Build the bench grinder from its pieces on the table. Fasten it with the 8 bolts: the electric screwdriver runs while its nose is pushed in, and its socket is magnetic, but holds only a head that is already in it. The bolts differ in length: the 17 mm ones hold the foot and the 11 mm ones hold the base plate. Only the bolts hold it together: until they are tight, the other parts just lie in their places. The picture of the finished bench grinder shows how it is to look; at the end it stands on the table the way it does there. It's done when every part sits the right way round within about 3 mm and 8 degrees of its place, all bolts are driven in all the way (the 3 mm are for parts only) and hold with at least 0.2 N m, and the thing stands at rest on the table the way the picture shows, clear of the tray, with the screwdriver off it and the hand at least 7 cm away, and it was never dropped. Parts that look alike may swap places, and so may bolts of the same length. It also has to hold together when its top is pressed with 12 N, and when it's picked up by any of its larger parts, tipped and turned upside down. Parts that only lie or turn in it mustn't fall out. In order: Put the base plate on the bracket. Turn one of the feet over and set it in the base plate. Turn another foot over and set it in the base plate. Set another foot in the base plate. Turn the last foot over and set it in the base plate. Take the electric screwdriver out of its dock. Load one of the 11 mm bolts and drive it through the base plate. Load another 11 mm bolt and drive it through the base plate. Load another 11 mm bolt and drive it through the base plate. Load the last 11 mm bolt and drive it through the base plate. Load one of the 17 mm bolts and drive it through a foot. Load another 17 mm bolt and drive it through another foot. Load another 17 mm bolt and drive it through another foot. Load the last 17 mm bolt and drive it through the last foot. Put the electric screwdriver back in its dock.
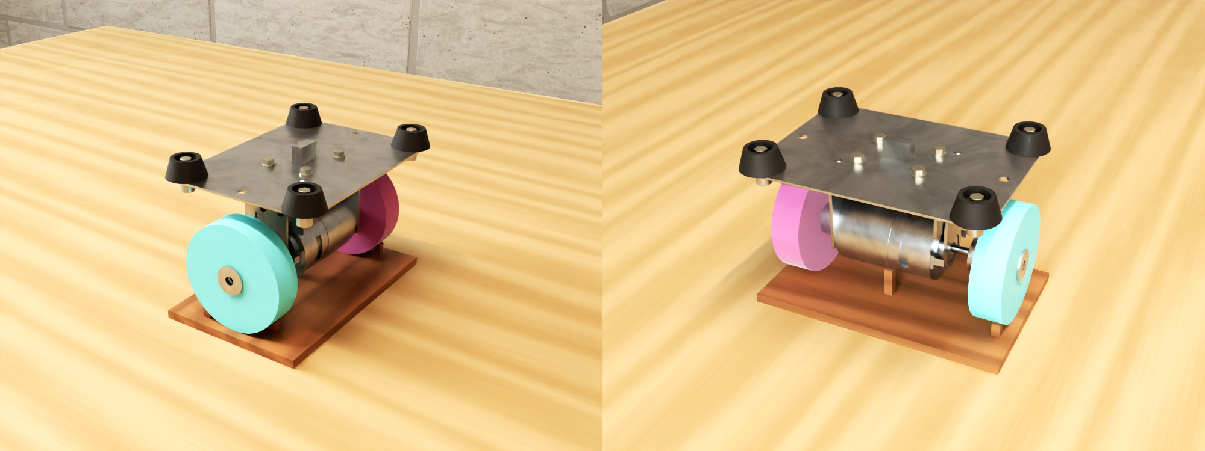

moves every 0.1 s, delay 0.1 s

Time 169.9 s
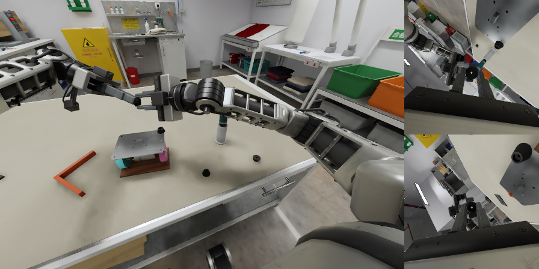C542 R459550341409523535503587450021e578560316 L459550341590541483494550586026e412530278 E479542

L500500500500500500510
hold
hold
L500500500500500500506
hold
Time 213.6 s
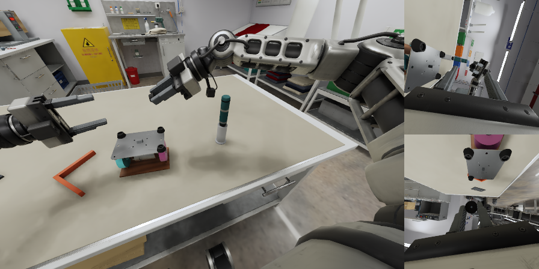C542 R469547339414550493522524405026e583522317 L439550331585501552501400500062e377544232 E479542

R476507502485509501500 L515501509500499500496
R487504502492506500500 L508501505
R495501501 L504500501500500500500
hold
hold
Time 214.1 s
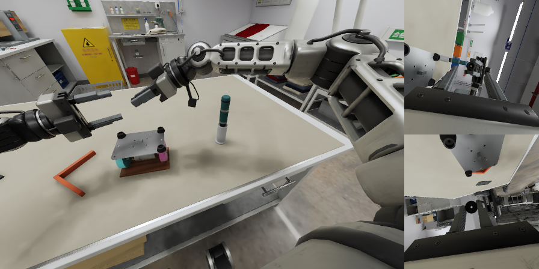C542 R457550341412547494506500400026e574521320 L447550335585500553500400500061e379544237 E479542

hold
hold
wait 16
L501500501500500500492
L506500504
L511500507500500500489
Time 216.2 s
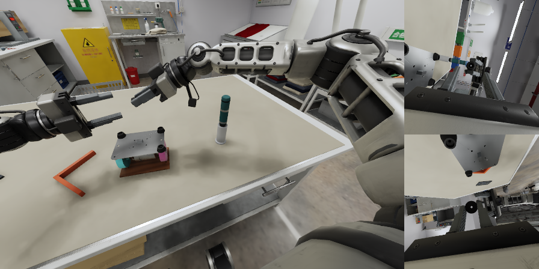C542 R457550341412547495506500400026e574521320 L447550336585500553500400500053e379544237 E479542

L515500510
L517501511500500500497
L515501509
L511500506
L506500504
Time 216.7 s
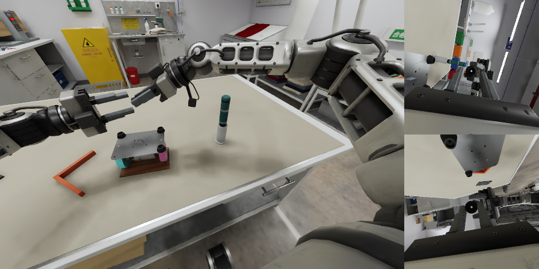C542 R457550341412547495506500400026e574521320 L455550340585500553500400500038e382545244 E479542

L503500503
hold
hold
L500500500500500500486
hold
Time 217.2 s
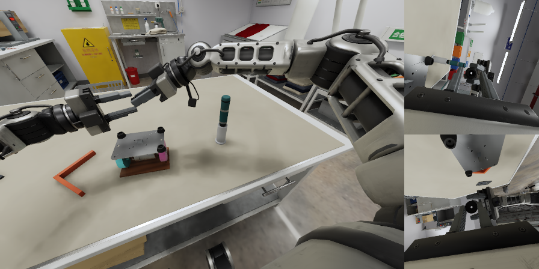C542 R457550341412547495506500400026e574521320 L456550341585500553500400500038e382545245 E479542

hold
hold
L501500500500500500476
hold
hold
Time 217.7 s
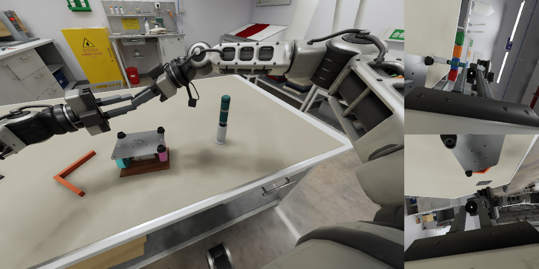C542 R457550341412547494506500400026e574521320 L456550341585500553500400500022e382545245 E479542

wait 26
R499500500500500500515
R499500500500500500510
hold
hold
R501500500499500500506
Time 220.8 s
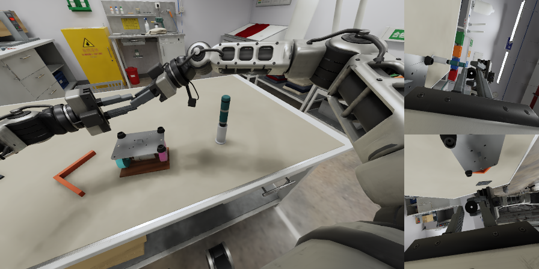C542 R457550341412547494506500400036e573521320 L457550341585500553500400500022e382545245 E479542

hold
R500499500
hold
R502499500
R507499500
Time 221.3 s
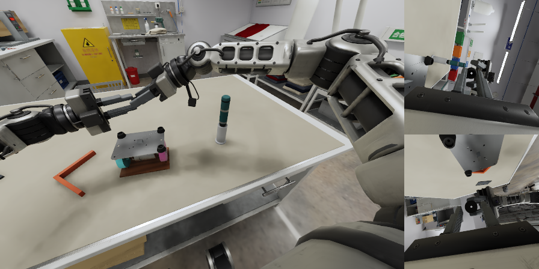C542 R457550341412547494506499400042e574521320 L457550341585500553500400500022e382545245 E479542

R515497501501500500514 L499500498500500502500
R525493502 L498502495501501505500
R533490502500497498512 L496505490502503511500
R536491501501492494500 L494509484503505518500
R535494499503485489500 L491512478504507526500
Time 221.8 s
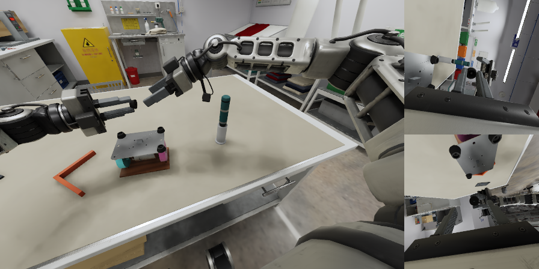C542 R469546341413549492509500400068e582521317 L455552338586509551512401497022e381543244 E479542

R534498497504478484500 L489515473504508532500
R533501496506473481500 L486516471505509535500
R531502496509471480500 L485516471505509535500e498464483
R531502497512470481505 L485516471505509535500
R531503498514470482500 L484515472505509535500
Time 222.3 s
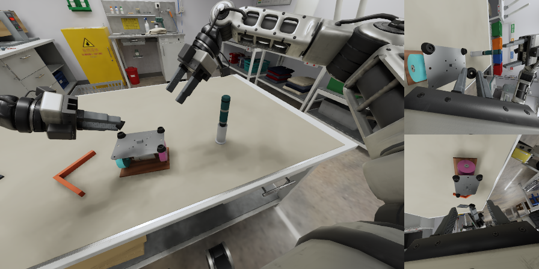C542 R487546339442574467551501414068e579517318 L448560324574552542563425481022e378526236 E479542

R531503499515470483500 L483515473505509535500
R530503500517470484497 L483515473505509536500
R530502502519470486500 L484513474505508534500
R530502503520471489500 L484511477504507530500
R529501504521471491500 L486509482503506524500e503486494
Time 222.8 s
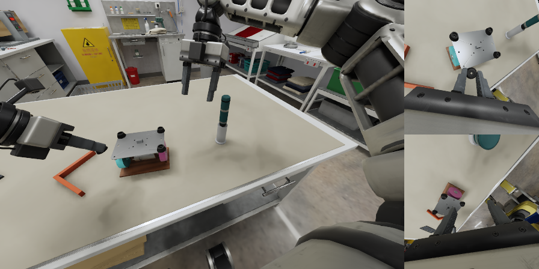C542 R503547339484595473589501454070e572510318 L439567309536584541590479463022e379513228 E479542

R528500505522471494500 L491506488502504517500
R527499506522471496500 L495503493501502509500
R526499506522471499500 L498501497500501503500
R524499505522471501500
R524499503522471504500
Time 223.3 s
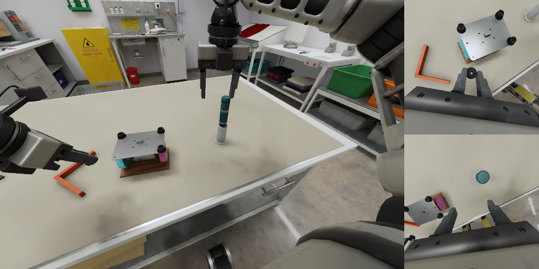C542 R518548341498599510600501507070e584507313 L435570305520588542591500458022e380509226 E479542

R522499503520472506500
R519500503518473507500
R514501502515478506500
R510502501510485505500
R506501501505492503500
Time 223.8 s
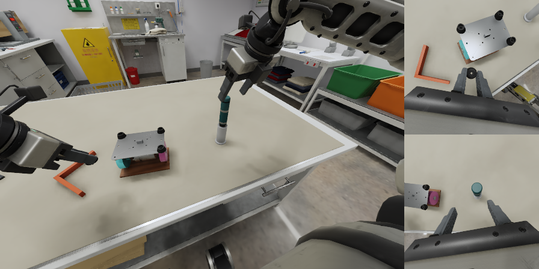C542 R528547342477590538586500552070e605517301 L435570305520588542591499458022e380510226 E479542

hold
hold
hold
R500501500500500500500
hold
R500500500
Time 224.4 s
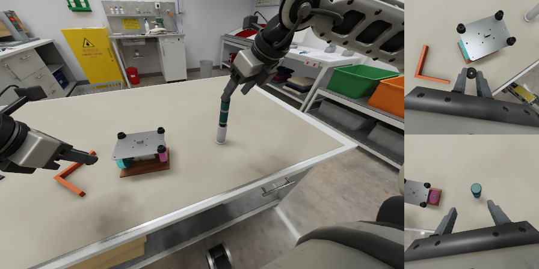C542 R529548342474588539583500555070e609520298 L435570305520588542591499458022e380509226 E479542

hold
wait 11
L502502504
L504504510
L508508518
L511512524
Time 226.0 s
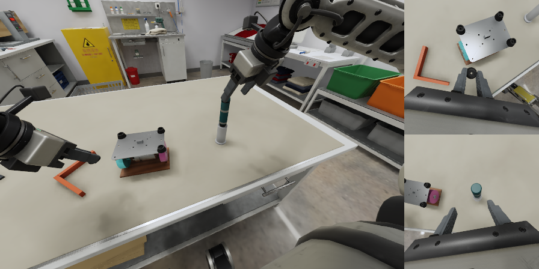C542 R529548342474588539583500555070e609520298 L436570307520588542591499458022e381509228 E479542

L510514522
L506514515
L502512507
L501509502
L500506500
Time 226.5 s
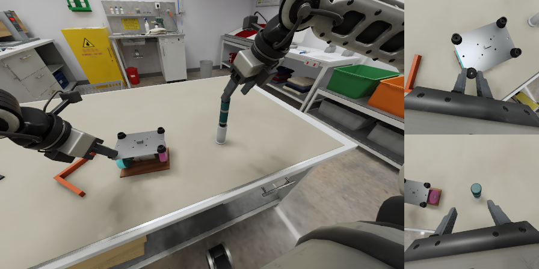C542 R529548342474588539583500555070e609520298 L440577316520588542591499458022e384509240 E479542

L500504500
L499503500
hold
hold
L500500500
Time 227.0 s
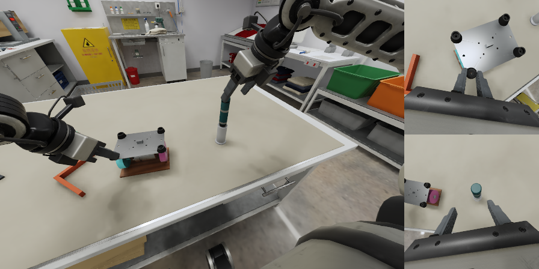C542 R529548342474588539583500555070e609520298 L440580316520588542591499458022e384510240 E479542

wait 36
L500501500500500501514
L500501500500500501509
hold
hold
L500499500500500500507
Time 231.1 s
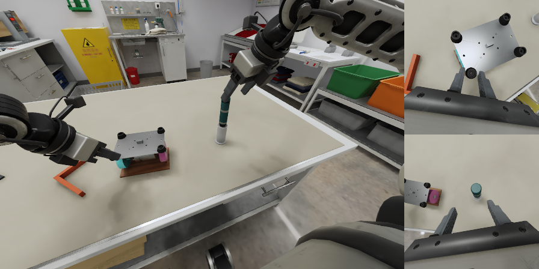C542 R529548342474588539583500555070e609520298 L440580316520588542591500458031e384509241 E479542

hold
L500500500
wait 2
L500499500
L500498499
L499494498
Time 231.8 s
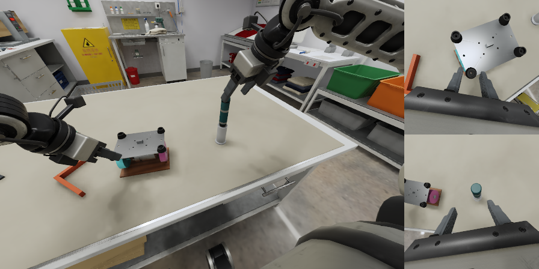C542 R529548342474588539583500556070e609520298 L440580316520589542591500458038e384509241 E479542

L498490495500500500509
L496486491e497495486
L494483486500500500520
L492481482
L492482480500500500507
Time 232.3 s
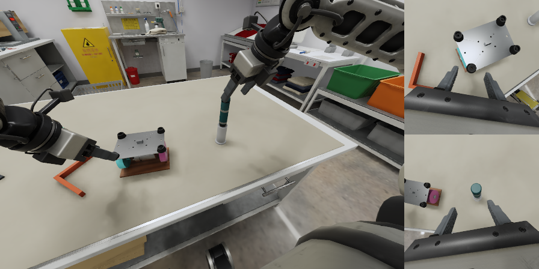C542 R529548342474588539583500556070e609520298 L438574312519588543591500458062e383508235 E479542

L494486484
L496491490
L498496495
hold
hold
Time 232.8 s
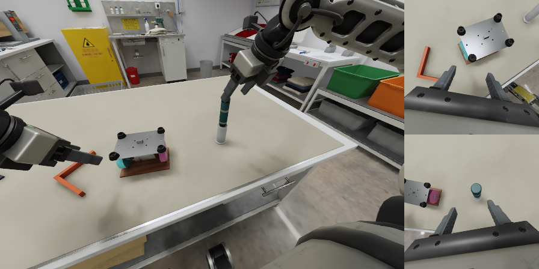C542 R529548342474588539583500556070e609520298 L435567305520588543591500458069e380509225 E479542

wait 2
L500498500
L500493500
L499485500
L499477500
L499473500e503490495
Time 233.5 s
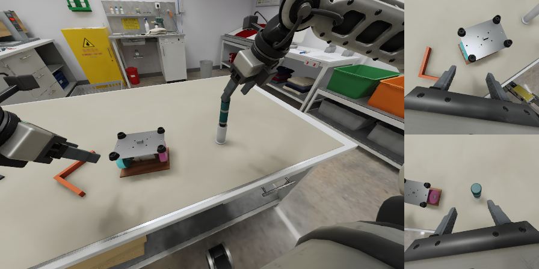C542 R529548342474588539583500555070e609520298 L435564305519588543591500458069e380508225 E479542

L500478500
L501485500
hold
hold
hold
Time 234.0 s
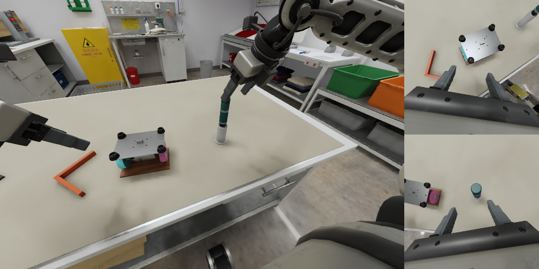C542 R529548342474588539583500556070e609520298 L435554305520588543591500458069e381505223 E479542

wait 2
R501500500 L500500501 B500500497
R503500500500501500500 L502500502500501500500 B500500491
R507500499500502500500 L505500504500502500500 B500500484
R511500498500502500500 L508500506500503500500 B500500477
R513500498500503500500 L509500508500503500500 B500500471
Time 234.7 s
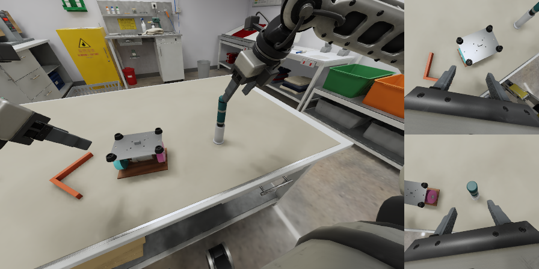C542 R531548342475588539584500554070e610520297 L436555306520588542590500457069e382505225 E479542

R513500497500503500500 L509500508500503500500 B500500464
R513500497500503500500 L509500507500503499500 B500500458
R513500497500503500500 L509499507500503500500 B500500452
R513500497500503500500 L509500507500503500500 B500500446
R512500497500503500500 L509500506500503500500 B500500441
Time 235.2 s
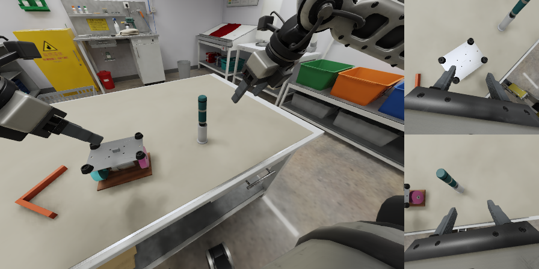C542 R537548340477588541587500550070e614523293 L441554310523588541588500452069e384503230 E479542

R511500497 L508500506500503500500 B500500436
R510500498500502500500 L508499505 B500500432
R509500498500503500500 L507500505500502500500 B500500428
R508500498 L506500504501502500500 B500500424
R508500497500502500500 L506500504501502500500 B500500421
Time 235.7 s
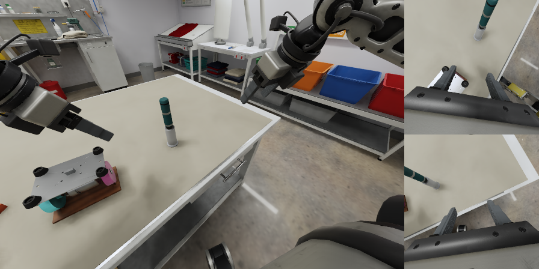C542 R543548339478588542589500545070e617525289 L445554313524589539585500448069e386501235 E479542

R507500498 L506500503500502500500 B500500419
R506500498500501500500 L504500503 B500500417
R504500499500501500500 L503500502500501500500 B500500415
R503500499500501500500 L503500502 B500500414
R503500499 B500500414
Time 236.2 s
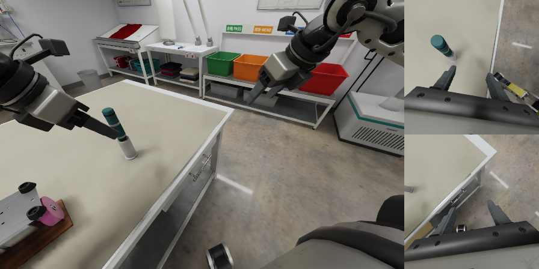C542 R546548338479588542590500543070e619527286 L448554314526589539584500445069e387501238 E479542

L501500501 B500500414
L500499500 B500500415
R499500500 B500500417
R497500501 L498500499 B500500419
R496500501 L497500498 B500500421
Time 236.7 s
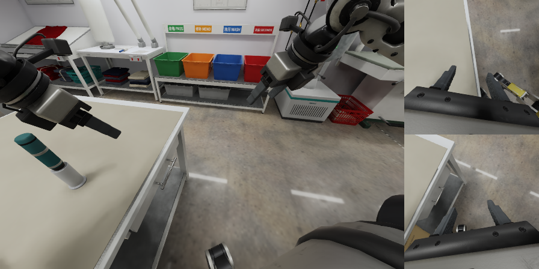C542 R547548337479588543590500543070e619527286 L448554315526588539583500445069e387501238 E479542

R496500501500499500500 L496500497500499500500 B500500424
R495500502 L496500497 B500500428
R494500502500498500500 L495500497500498500500 B500500432
R492500502 L494500496 B500500437
R492500502499498500500 L494500495500498500500e498499492 B500500442
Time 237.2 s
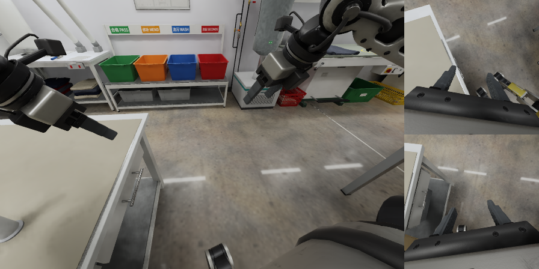C542 R545548338479588542590500545070e618526288 L446554313525588539584500446069e386501236 E479542

R491500503500498500500 L494500495500498500500 B500500447
R491500503500498500500 L493500495500498500500 B500500452
R490500502500498500500e495493505 L492500495500497500500 B500500458
R489500502500497500500 L492500494500497500500 B500500464
R488499503500497500500 L492500493500497500500 B500500471
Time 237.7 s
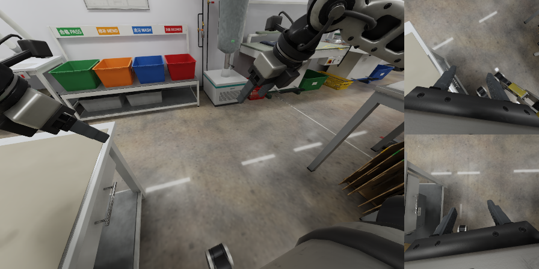C542 R540548340477588541588501548070e615523291 L443554311523589540587500450069e385502232 E479542

R487500503500497499500 L491500493500497500500 B500500478
R486500503500497500500 L490500493500497500500 B500500485
R487500503500497500500 L490500492500497500500 B500500491
R487500502500497500500 L491500492500497500500 B497500497
R488500502500497500500 L492500494500497500500 B487500500
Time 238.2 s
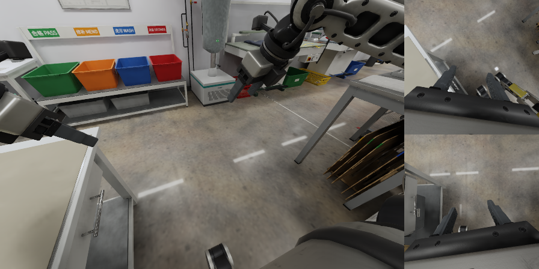C542 R533548342475588540585501553070e611520296 L438554307521588542589500455069e382504227 E479542

R491499501 L494500494 B473500500
R496498499501499500500 B458500500
B448500500
L500499499 B442500500
L500500500 B442500499
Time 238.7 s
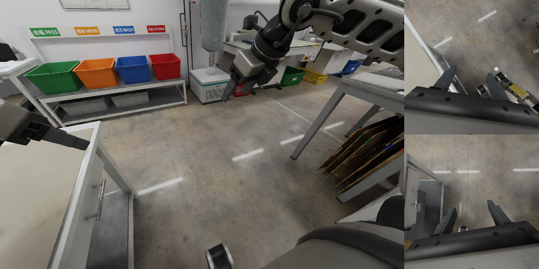C542 R529548342474588539583500555070e609519298 L435554305520589542590500457069e381506224 E479542

B446500499
B454500499
R499501501 L499501500 B466500500
B481500500
B494500502
